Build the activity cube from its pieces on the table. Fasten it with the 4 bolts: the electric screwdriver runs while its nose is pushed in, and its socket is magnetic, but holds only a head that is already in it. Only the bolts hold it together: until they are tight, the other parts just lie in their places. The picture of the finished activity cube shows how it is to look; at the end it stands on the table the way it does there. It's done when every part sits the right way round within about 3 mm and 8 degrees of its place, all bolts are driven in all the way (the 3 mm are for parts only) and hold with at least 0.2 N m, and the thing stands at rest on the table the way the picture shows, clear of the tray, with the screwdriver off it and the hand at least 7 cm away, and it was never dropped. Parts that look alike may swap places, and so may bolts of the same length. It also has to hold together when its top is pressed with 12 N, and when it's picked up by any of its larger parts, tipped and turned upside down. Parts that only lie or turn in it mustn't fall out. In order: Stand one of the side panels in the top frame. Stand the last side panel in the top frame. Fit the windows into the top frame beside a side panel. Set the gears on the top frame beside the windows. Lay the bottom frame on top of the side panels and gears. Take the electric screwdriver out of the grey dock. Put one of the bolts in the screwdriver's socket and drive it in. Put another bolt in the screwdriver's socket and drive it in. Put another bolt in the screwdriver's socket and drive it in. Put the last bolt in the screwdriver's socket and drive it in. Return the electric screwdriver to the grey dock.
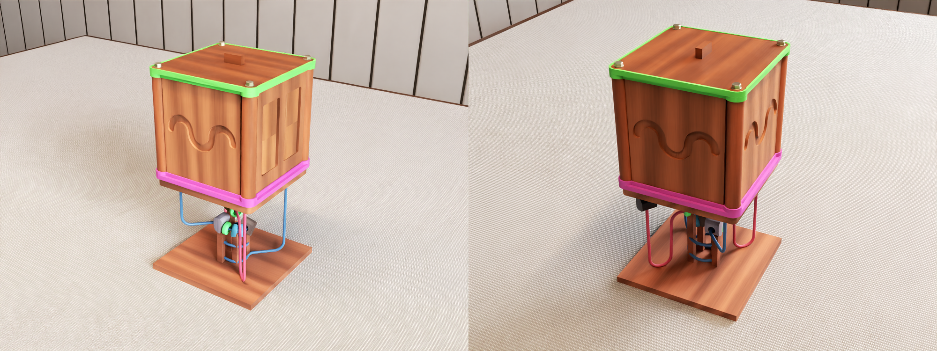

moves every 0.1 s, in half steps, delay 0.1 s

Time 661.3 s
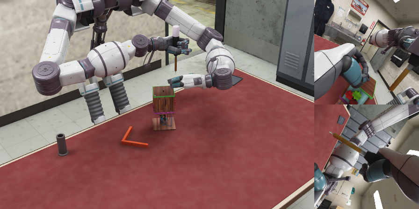C531 R537689704594503467533500594000t547575629i530549583m507548583e378695644 L510726691422537551561526574000t524447633i529436635m509445585e569715793

R483548480 L466526515i501506496
R490532490 L483522510
R495516494 L495516504i501507496e500500503
L498508501t501492495i501508495
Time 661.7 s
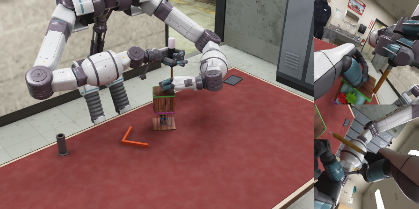C531 R533700699594502465535500594000t547575629i530549583m507548583e370702648 L502732694423541548561530573000t524447633i528436635m509445585e568719797

R500500500 Lt501491495i501509495m500500499
hold
hold
Lt502492496i502508496
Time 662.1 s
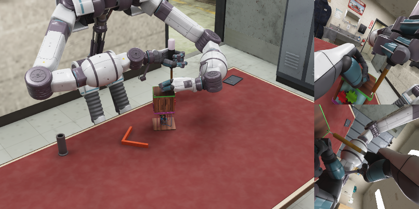C531 R533701699594502465535500594000t547575629i530549583m507548583e369702648 L502733694422541548561530573000t524447633i528436635m509445584e568719797

Rm501508490
Lt502493496
Lt501495497i500505497
Rm500508490 Lm500500501
